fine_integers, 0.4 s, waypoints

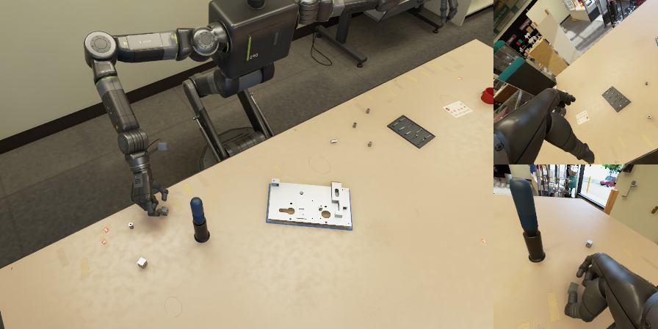R 408 -579 34, 31 32 -90, 72 -69 0, 17, tips 17 24 107, 17 70 108, 7 43 74, -10 40 66, -21 39 60. L 414 467 369, 0 0 -100, -100 0 0, 96, tips 15 12 123, 21 -106 124, 4 -106 125, -13 -107 122, -28 -104 102. Base. Camera 1122 -729 1057, -54 35 -77, 54 84 0
40836,-57878,3432,-26615,-11435,-6268,1741,1729,2399,10672,1742,6955,10808,651,4325,7393,-1000,4015,6589,-2132,3929,5972,41382,46749,36853,22194,-22207,-10,9600,1505,1199,12309,2111,-10565,12424,396,-10619,12530,-1255,-10691,12154,-2814,-10438,10221,0,0,0

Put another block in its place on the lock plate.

41017,-57901,568,-26560,-11415,-6282,1724,1725,2393,10671,1744,6910,10804,651,4325,7403,-1002,4014,6595,-2115,3931,5981,41422,46739,36846,22196,-22209,-16,9600,1504,1198,12309,2111,-10566,12424,396,-10619,12530,-1256,-10691,12154,-2815,-10438,10222,2,5,1
